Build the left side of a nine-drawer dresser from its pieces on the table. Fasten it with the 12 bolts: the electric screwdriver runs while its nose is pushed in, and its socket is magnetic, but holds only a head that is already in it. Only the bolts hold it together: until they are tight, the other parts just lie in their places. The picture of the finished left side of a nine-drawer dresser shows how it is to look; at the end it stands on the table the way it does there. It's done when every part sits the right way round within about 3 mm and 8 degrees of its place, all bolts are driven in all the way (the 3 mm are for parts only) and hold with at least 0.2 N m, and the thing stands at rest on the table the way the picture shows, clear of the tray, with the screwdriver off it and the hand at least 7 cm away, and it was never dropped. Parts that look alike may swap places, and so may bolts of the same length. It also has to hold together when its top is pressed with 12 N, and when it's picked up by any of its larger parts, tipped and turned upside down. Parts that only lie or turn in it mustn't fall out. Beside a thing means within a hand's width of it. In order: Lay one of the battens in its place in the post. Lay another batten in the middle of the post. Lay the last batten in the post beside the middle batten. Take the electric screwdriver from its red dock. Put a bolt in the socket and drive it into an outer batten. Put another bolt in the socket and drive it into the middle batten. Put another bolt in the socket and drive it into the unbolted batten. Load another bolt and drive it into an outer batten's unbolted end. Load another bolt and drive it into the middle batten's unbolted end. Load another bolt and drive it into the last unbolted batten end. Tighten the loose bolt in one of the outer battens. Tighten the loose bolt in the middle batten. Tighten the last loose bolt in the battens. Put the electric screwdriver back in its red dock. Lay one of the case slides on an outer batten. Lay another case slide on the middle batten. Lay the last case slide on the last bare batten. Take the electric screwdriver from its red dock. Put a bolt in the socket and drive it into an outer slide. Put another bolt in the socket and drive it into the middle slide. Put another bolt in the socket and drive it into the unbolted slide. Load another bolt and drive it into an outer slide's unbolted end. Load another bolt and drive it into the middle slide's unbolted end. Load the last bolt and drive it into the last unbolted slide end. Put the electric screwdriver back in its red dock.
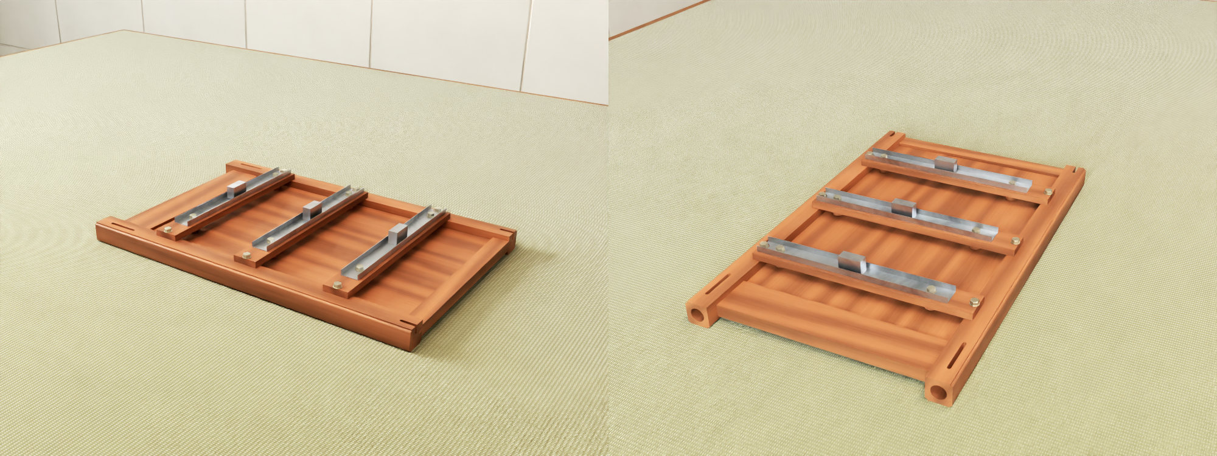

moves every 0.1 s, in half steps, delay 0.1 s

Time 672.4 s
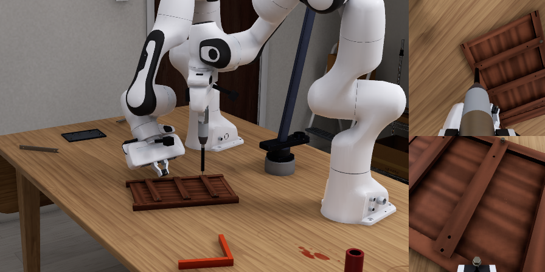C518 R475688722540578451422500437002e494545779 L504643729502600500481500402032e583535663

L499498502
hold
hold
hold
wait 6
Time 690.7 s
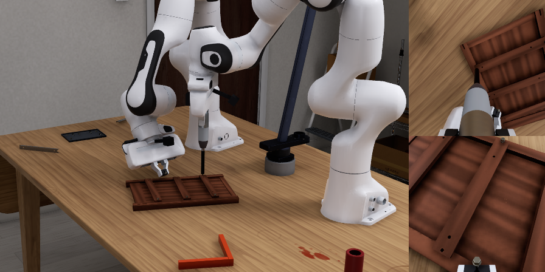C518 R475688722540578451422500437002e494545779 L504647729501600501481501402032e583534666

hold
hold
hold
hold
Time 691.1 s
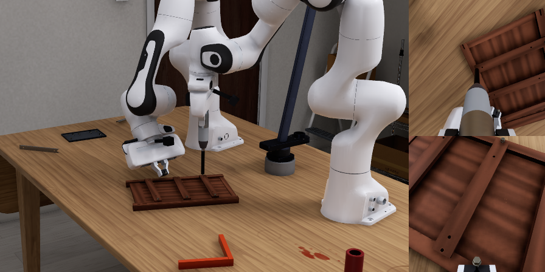C518 R475688722540578451422500437002e494545779 L504647729501600500481501402032e583534666

hold
hold
hold
hold
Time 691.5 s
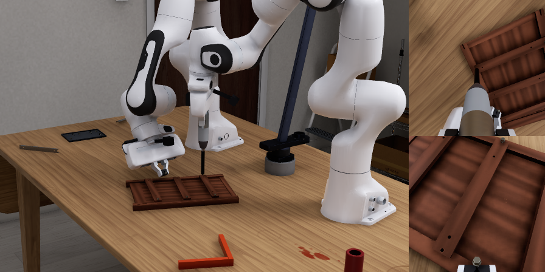C518 R475688722540578451422500437002e494545779 L504647729501600500481501402032e583534666

hold
hold
hold
hold
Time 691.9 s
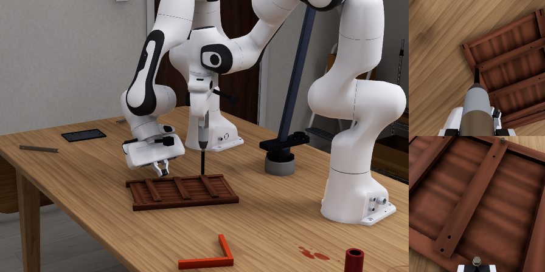C518 R475688722540578451422500437002e494545779 L504647729501600500481501402032e583534666

L501506498
hold
hold
L503506497
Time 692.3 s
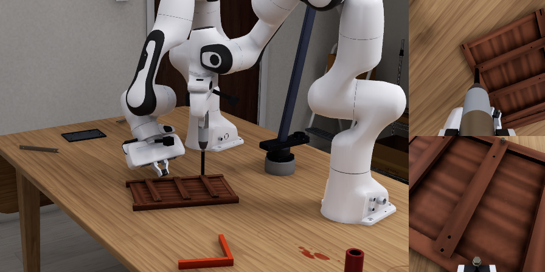C518 R475688722540578451422500437002e494545779 L504647729501600500481501402032e583534667

hold
hold
hold
hold
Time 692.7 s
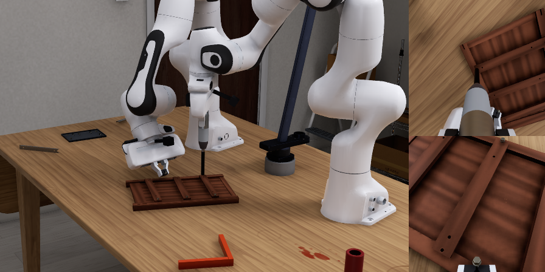C518 R475688722540578451422500437002e494545779 L504647729501600501481501402032e583534667

L501504498
hold
L501506498
L502506499
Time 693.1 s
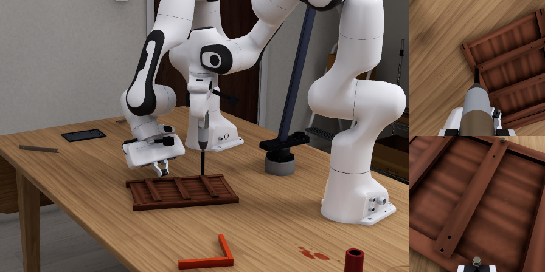C518 R475688722540578451422500437002e494545779 L504647729502600501481501402032e583534667

hold
hold
hold
L502506499
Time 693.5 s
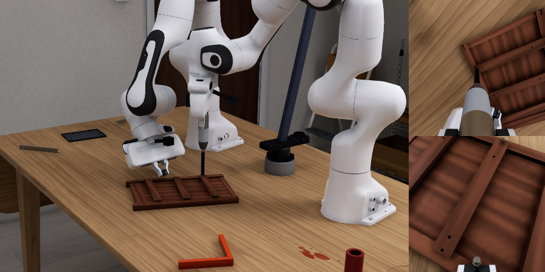C518 R475688722540578451422500437002e494545779 L504647729501600500481501402032e583534667

hold
hold
hold
hold
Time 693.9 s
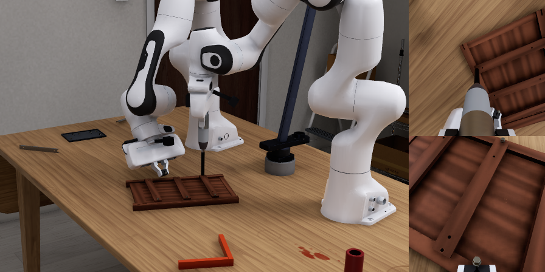C518 R475688722540578451422500437002e494545779 L504648729501600500482501402032e583534668

L502506499
hold
hold
hold
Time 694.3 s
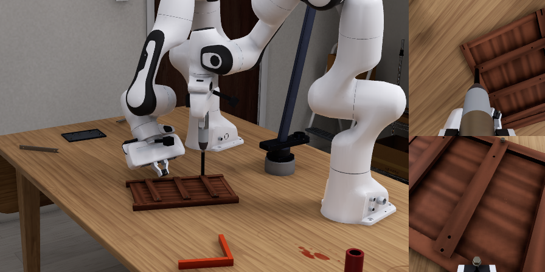C518 R475688722540578451422500437002e494545779 L504648729501600500481500402032e583534668

hold
L502506499
hold
hold
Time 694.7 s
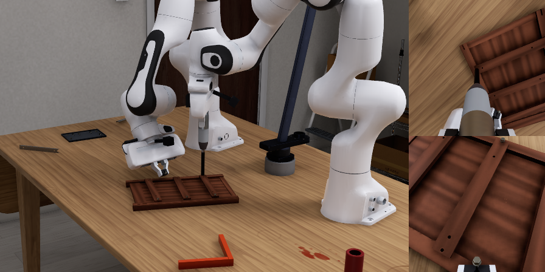C518 R475688722540578451422500437002e494545779 L504648729501600500481500402032e583534668

L502504499500500500500
hold
hold
L501506498
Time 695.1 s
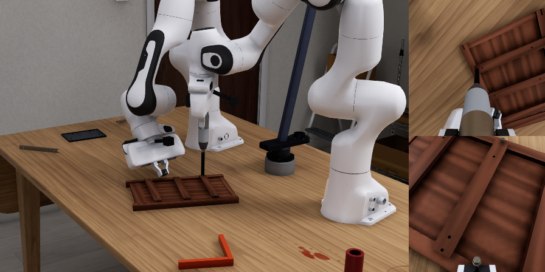C518 R475688722540578451422500437002e494545779 L505648729501600500481500402032e583534668

hold
hold
hold
hold
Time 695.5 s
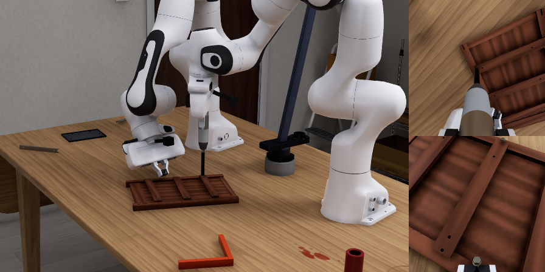C518 R475688722540578451422500437002e494545779 L504648729501600500481500402032e583534668

hold
hold
hold
hold
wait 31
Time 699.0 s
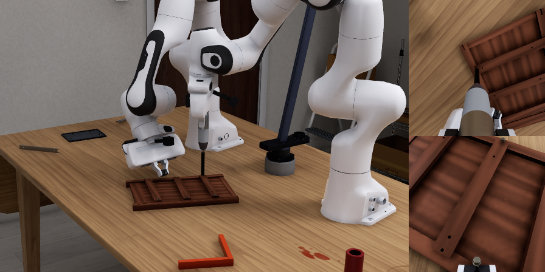C518 R475688722540578451422500437002e494545779 L504648729501600500481500402032e583534668

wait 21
R500502500
R500504500 L501504498
R500506500 L501502498
R500506500
